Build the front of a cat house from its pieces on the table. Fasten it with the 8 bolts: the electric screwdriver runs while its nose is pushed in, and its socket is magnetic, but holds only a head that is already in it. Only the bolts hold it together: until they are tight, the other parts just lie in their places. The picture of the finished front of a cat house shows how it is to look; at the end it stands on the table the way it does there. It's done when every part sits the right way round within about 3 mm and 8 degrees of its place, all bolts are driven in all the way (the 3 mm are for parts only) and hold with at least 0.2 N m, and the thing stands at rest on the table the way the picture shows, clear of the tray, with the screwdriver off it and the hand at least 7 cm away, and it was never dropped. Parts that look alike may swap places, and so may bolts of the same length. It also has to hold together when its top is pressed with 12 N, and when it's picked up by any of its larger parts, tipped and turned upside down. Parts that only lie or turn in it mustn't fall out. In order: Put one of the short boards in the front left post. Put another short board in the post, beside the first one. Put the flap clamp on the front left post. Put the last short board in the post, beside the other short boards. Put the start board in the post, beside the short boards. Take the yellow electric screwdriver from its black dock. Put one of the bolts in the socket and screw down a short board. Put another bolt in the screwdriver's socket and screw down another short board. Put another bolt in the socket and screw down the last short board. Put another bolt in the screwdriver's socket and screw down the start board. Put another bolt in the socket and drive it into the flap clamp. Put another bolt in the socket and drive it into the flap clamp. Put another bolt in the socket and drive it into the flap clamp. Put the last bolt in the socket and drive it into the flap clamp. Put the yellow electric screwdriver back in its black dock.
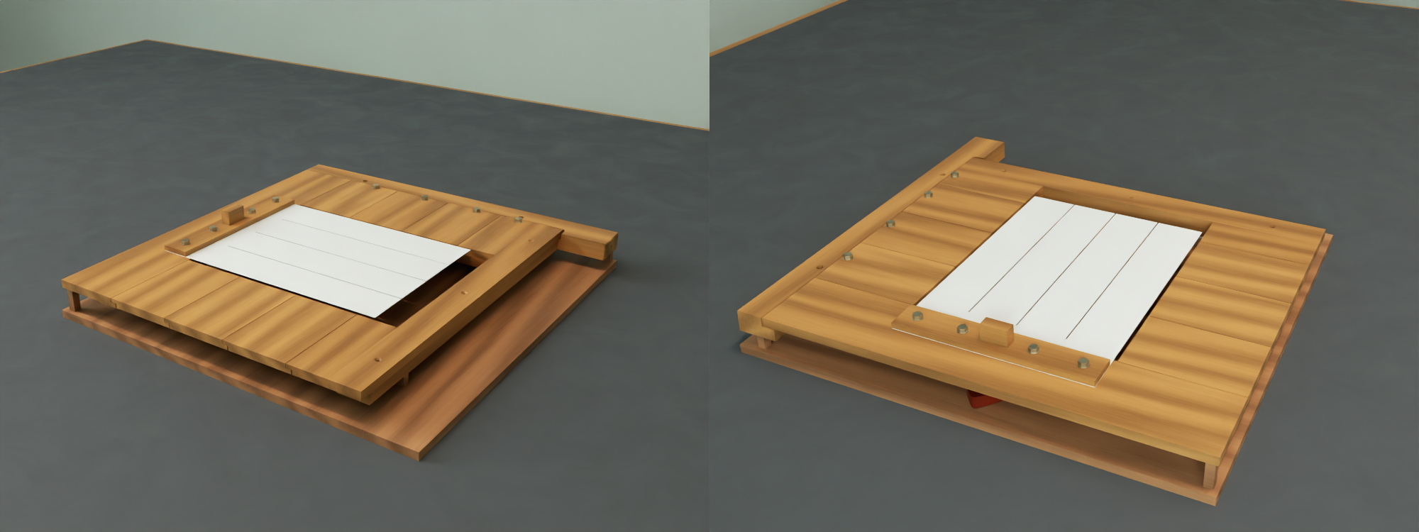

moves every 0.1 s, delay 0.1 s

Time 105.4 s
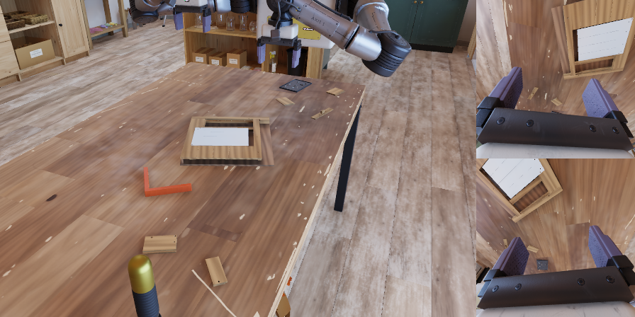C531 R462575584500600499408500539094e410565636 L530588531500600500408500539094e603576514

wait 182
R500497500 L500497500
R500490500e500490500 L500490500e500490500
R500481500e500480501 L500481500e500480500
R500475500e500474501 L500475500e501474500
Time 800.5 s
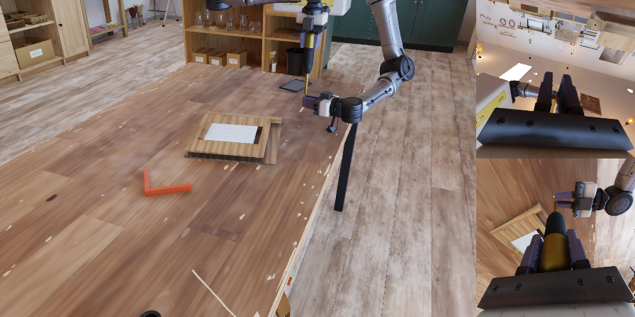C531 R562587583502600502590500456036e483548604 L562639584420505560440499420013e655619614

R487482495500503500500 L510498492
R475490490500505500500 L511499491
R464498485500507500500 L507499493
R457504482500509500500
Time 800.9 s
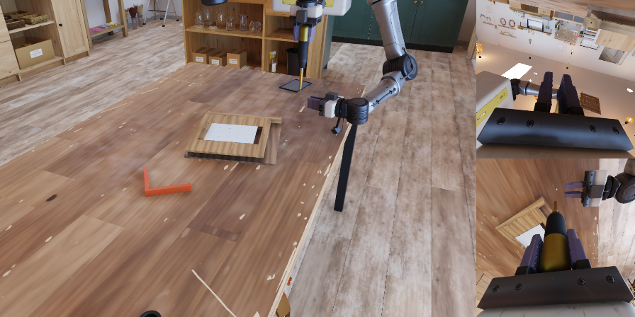C531 R552583578502600502586499449036e475545607 L566638580420505560440499420013e657618612

R455508481500509500500 L500499500
R454509481500509501500
R454508481500509501500
R453507481500509500500
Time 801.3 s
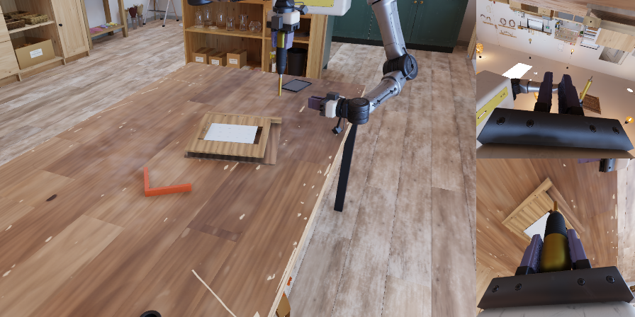C531 R532587570502600502578500438036e464546615 L566638580420505560440499420013e657618612

R452506482500509500500
R453505482500509500500
R454506481499509500500
R454507479499509500500
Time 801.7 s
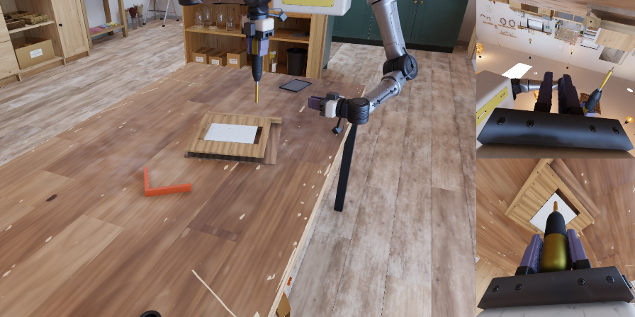C531 R511590561502600501569499428036e455547622 L566638580420505560440499420013e657618612

R454508479500509501500
R453508480500509501500
R453508481500509500500
R452508481500510500500
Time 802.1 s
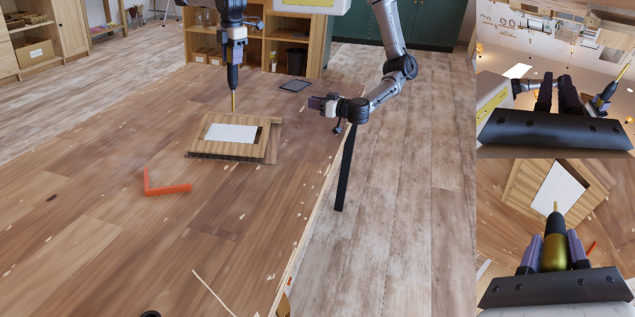C531 R490595552502600501558500419036e452548625 L566638580420505560440499420013e657618612

R454508482499509500500
R457509483499508500500
R464511486500507501500
R476513489500505501500
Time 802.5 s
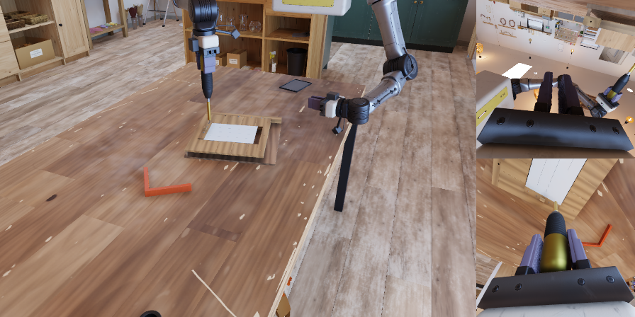C531 R471599545502600501547500412036e453550625 L566638580420505560440499420013e657618612

R488513493500503500500
R496511497
R500507499
hold
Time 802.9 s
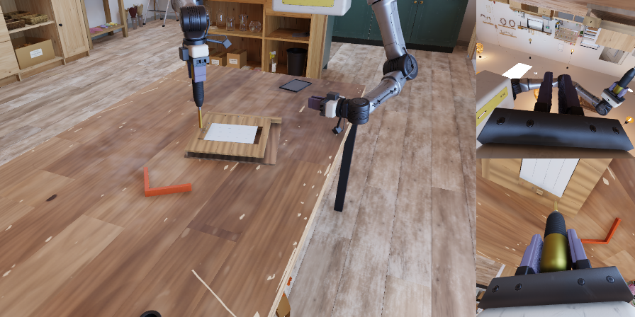C531 R468605543502600501545500411036e454552624 L566638580420505560440499420013e657618612

hold
hold
hold
hold
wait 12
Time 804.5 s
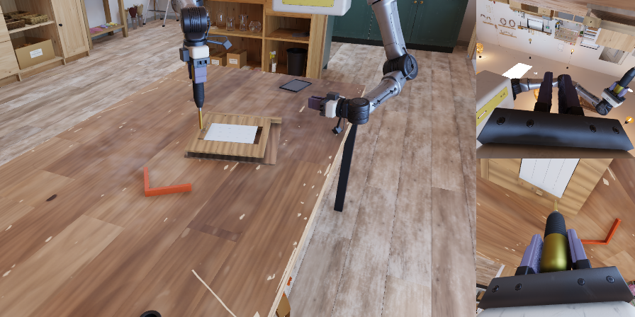C531 R468605543502600501545500411036e455552624 L566638580420505560440499420013e657618612

hold
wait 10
R499500499
R499503499
R499506499
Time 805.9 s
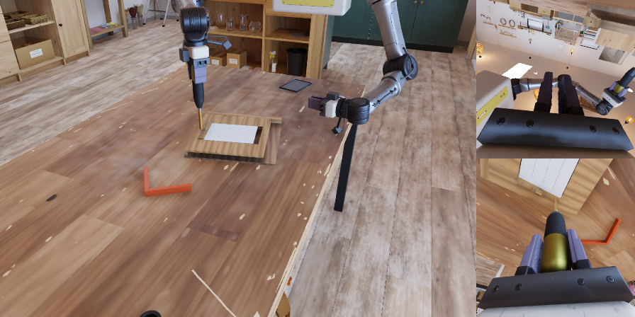C531 R468606543502600501545500411036e455552623 L566638580420505560440499420013e657618612

R499507499
R499506499
R499504499
R498502499
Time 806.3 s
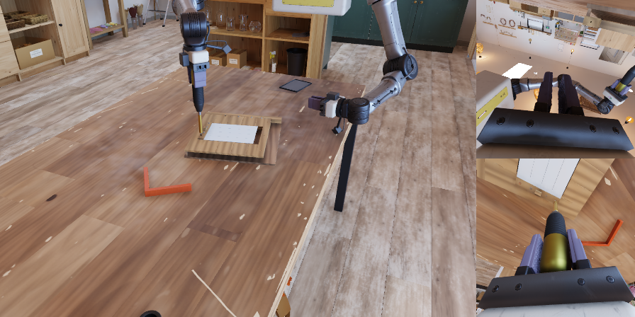C531 R468609543502600501545500411036e456554623 L566638580420505560440499420013e657618612

R497501498
hold
R503500499
R505500501
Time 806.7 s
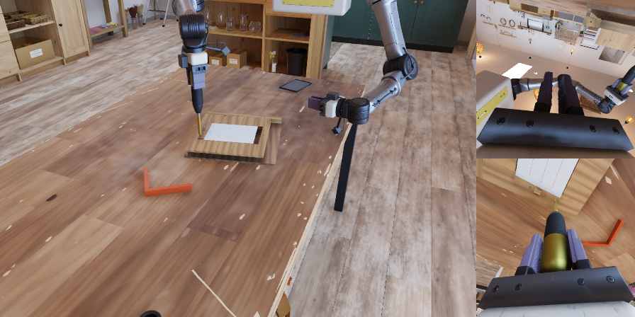C531 R467609542502600501545500411036e456554623 L566638580420505560440499420013e657618612

R502499504
R498500504
R496500499
R498498496
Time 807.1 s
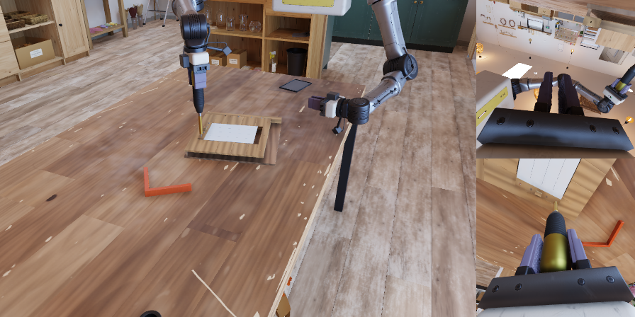C531 R467610543503600500545499411036e455554623 L566638580420505560440499420013e657618612

R503497498500500501500 L500500499
R504497502
R500498504
R496499502
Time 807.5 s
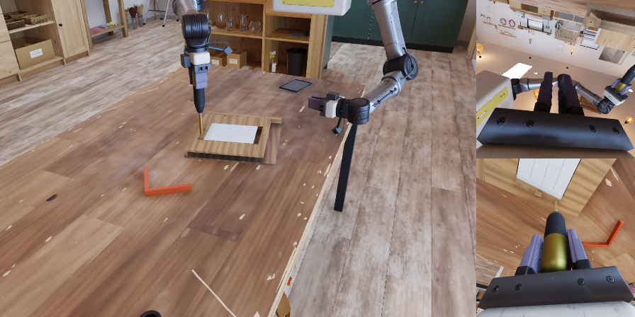C531 R468609543502600500545500411036e455554624 L566638580420505560440499420013e657618612

R496500496
R499501494
R504501498
R504501502
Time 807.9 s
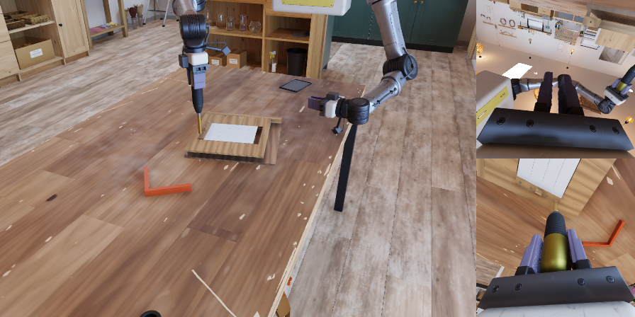C531 R468609542501600502545501411036e456554622 L566638580420505560440499420013e657618612

R499502504
R496500503
R497498500
R500498498
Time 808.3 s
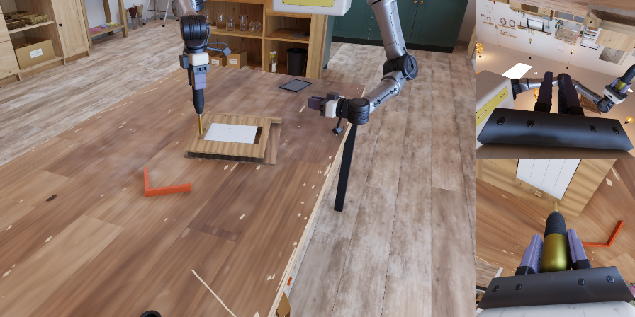C531 R468610543503600500545499411036e455555624 L566638580420505560440499420013e657618612

hold
R500499499
hold
hold
hold
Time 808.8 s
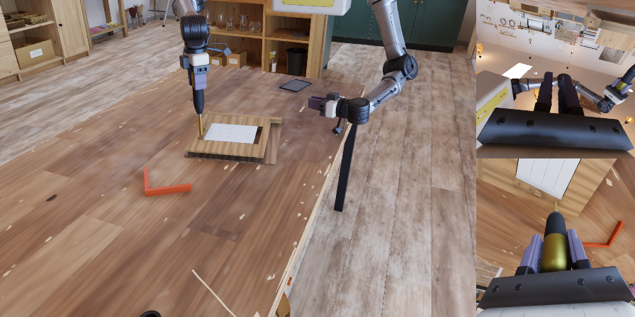C531 R468610543502600500545499411036e455555623 L566638580420505560440499420013e657618612

hold
hold
hold
hold
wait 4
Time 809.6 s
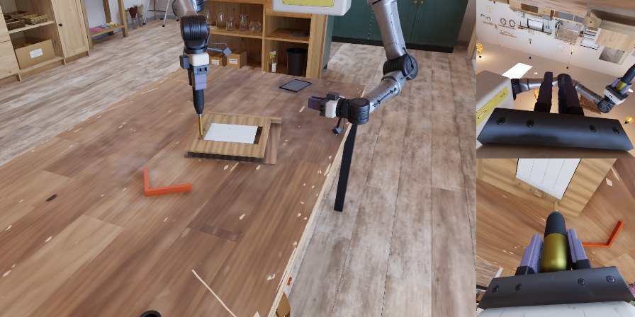C531 R468610543502600500545499411036e455555623 L566638580420505560440499420013e657618612

hold
hold
hold
hold
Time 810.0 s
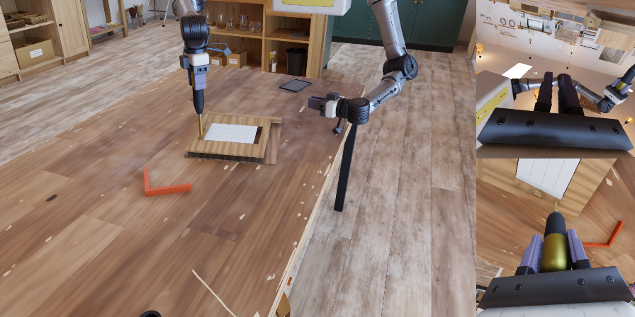C531 R468610543502600500545499411036e455555623 L566638580420505560440499420013e657618612

hold
L498500500500500499497
L492499500499499498509
R499500500 L483497499498499497500
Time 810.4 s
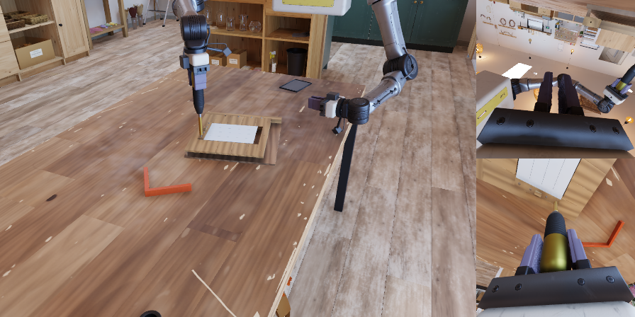C531 R468610543502600500545499411036e455555623 L566638580420506560440499420013e657618612

R499502500 L470495499496499495497
R499503499 L459494499495499493500
R499503499 L452495500494499492500
R499504500 L449497500493499491509
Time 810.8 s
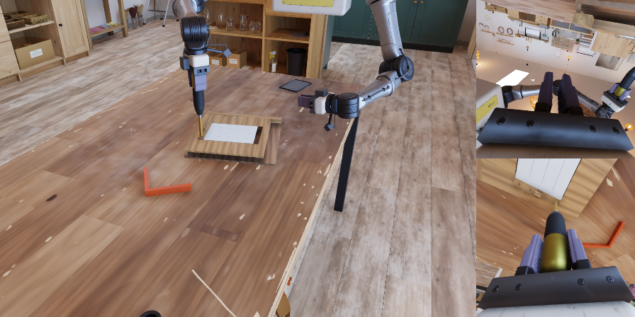C531 R468611543503600501545499411036e456555623 L551636580420517558441500419007e647619607

R499504500 L450501498493498491504
R499504500 L451504497493498491500
R500504501 L451506498493498491500
L451508498494498491500
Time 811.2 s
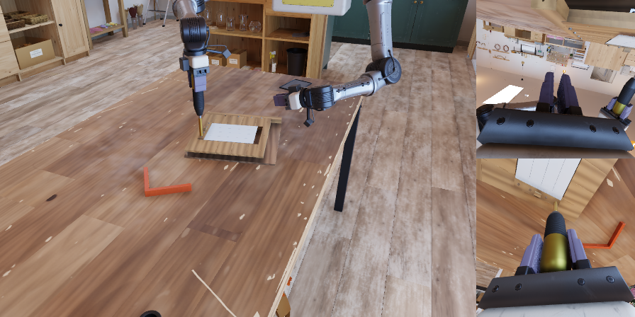C531 R468612543503600501545500411036e456556623 L529637579422533554443499418010e631617600

R500504501 L451511499494498491500
L451514500493499491500
R500504500 L452515501494499491500
L455516501494498491500
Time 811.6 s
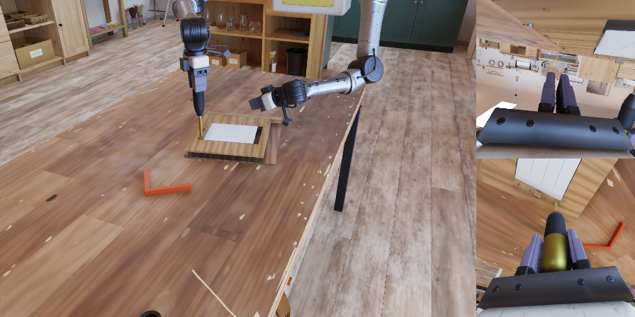C531 R468612543502600501545500411036e456556623 L507642578427548549444499417006e610612596

L466518500495498493500
L478518500497499496500
R500505500 L490514500
L498508500
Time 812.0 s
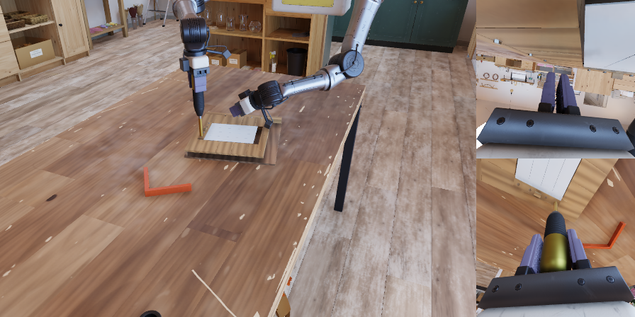C531 R468612543502600501545500411036e456556623 L493650578431557545445499416006e596608596

L501504499
L501502500
hold
L501500500500500499500
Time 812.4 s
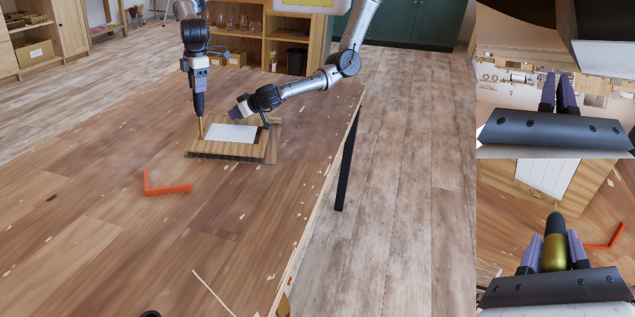C531 R468613543503600501545500411036e456556623 L493651578431557544445499416006e596608596

hold
R500504501 L500500500
hold
hold
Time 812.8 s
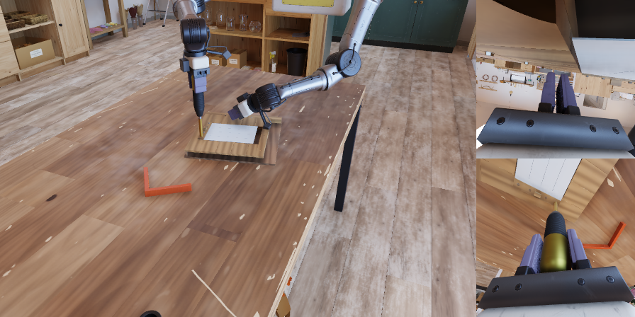C531 R468613543502600501545500411036e456556623 L493651578431557544445500416006e596608596

R499505500
hold
hold
hold
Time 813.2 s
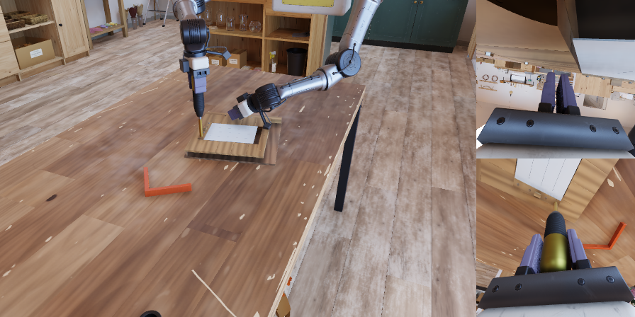C531 R468613543503600501545500411036e456556623 L493651578431557544445500416006e596608596

hold
hold
hold
R500504500
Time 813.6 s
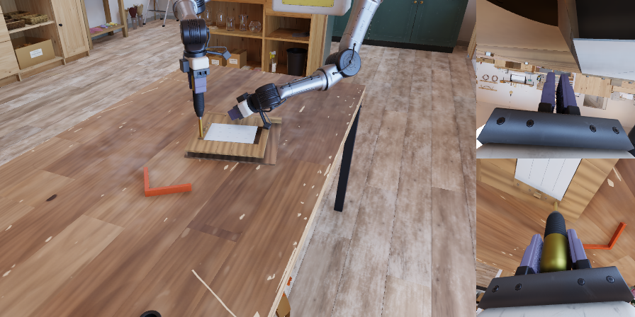C531 R468613543503600501545500411036e456556623 L493651578431557544445500416006e596608596

hold
R500505501
hold
hold
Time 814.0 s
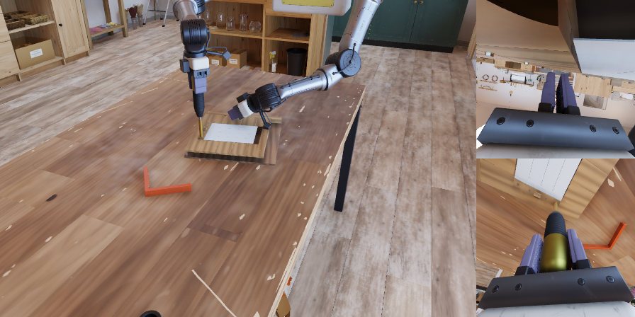C531 R468613543502600501545500411036e456556623 L493651578431557544445500416006e596608596

hold
R499505500
hold
hold
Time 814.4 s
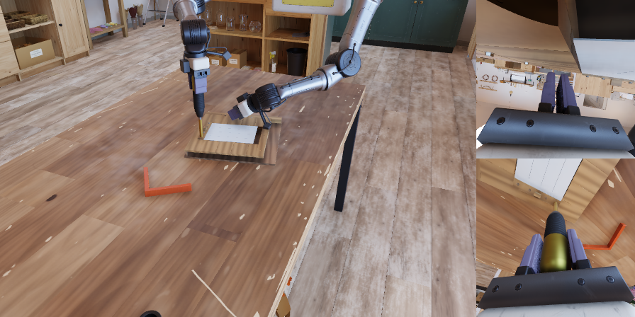C531 R468613543503600501545500411036e456556623 L493651578431557544445500416006e596608596

hold
R500504500
hold
R500505500
